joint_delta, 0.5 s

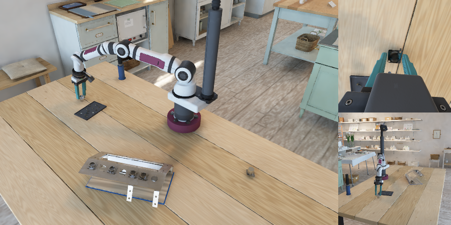R joints 65 70 43 -22 65 0, 241 -559 38, 3 -20 -98, -99 -16 0, 34. Camera 838 678 850, -59 -55 -59, -68 73 0

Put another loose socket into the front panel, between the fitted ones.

R496467526498509495481
